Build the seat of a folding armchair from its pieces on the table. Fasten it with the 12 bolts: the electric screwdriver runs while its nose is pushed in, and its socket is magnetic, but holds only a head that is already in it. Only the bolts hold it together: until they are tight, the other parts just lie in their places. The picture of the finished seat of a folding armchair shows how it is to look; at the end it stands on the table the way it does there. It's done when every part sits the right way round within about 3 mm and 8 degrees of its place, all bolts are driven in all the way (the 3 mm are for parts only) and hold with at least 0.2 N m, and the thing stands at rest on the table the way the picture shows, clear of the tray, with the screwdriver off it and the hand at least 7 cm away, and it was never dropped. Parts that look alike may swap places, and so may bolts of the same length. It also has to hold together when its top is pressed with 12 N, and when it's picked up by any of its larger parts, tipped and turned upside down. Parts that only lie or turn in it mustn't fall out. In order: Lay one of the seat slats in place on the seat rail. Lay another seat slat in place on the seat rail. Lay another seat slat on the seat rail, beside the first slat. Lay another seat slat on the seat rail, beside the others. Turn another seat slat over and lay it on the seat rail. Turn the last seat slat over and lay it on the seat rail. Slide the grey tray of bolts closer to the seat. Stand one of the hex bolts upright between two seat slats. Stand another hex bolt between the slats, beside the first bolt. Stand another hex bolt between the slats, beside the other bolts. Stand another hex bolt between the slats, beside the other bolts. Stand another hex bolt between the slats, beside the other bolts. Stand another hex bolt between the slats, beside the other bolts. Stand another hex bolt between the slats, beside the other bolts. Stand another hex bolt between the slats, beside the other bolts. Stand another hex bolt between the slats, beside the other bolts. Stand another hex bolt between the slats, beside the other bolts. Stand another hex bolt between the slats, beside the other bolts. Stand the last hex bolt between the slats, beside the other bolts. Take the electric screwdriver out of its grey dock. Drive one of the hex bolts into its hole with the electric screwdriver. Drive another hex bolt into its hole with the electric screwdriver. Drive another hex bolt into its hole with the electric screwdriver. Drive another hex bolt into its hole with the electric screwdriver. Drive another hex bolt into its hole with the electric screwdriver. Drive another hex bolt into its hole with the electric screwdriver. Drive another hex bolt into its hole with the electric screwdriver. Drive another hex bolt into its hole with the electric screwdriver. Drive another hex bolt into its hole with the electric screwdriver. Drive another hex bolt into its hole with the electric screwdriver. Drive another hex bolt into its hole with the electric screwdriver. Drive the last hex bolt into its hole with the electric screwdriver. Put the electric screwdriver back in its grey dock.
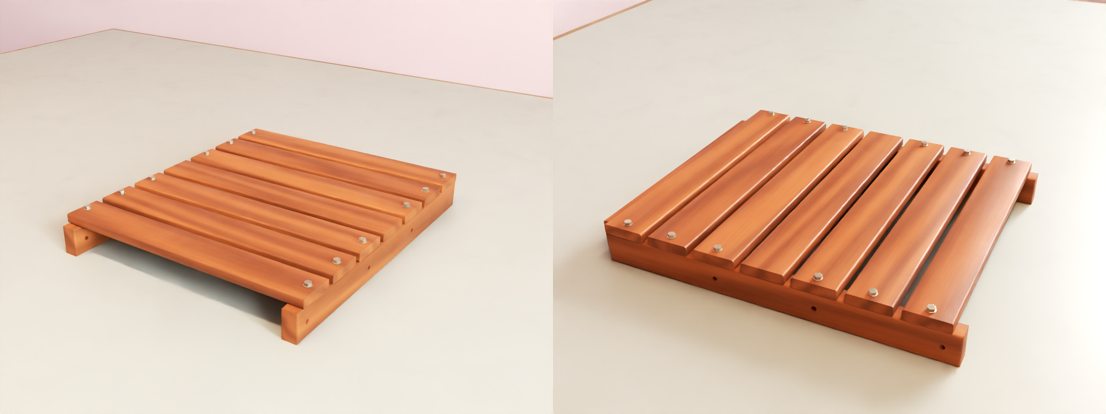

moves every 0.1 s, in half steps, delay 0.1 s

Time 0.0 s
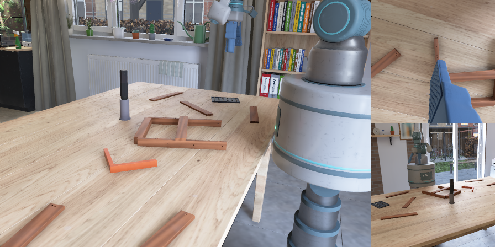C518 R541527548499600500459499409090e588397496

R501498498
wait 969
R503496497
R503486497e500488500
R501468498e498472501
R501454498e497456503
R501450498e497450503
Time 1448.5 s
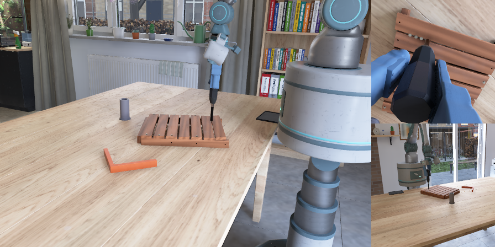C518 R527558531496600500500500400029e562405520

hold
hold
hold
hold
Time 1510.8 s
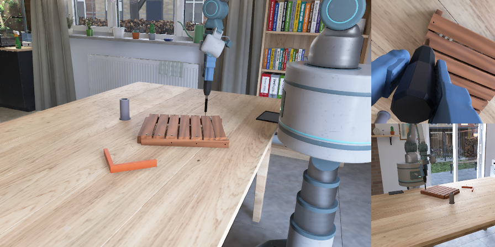C518 R522554547495600499511500401029e565405528

R502498499
R502498499
R502498499
R502500499
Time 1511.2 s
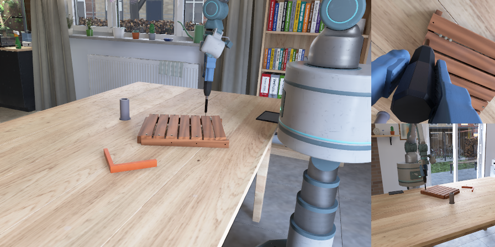C518 R522554547495600499511500401029e564405528

R502502501
R502504501
R500506500
R500506500
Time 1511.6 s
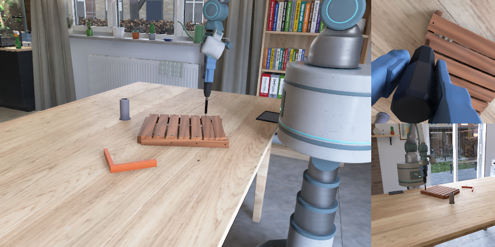C518 R522556547495600499511500401029e563406529

R502506501
R502496499
hold
hold
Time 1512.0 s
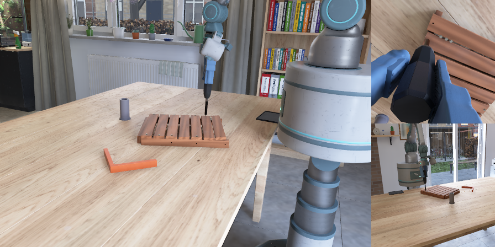C518 R522556547495600499511500401029e563406529

hold
hold
hold
hold
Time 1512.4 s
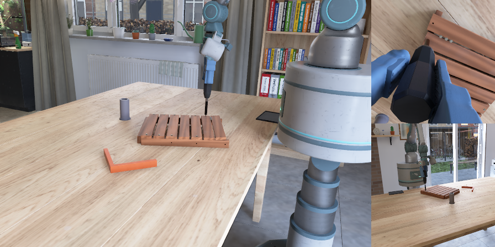C518 R522557547496600499511500401029e563407529

hold
hold
hold
hold
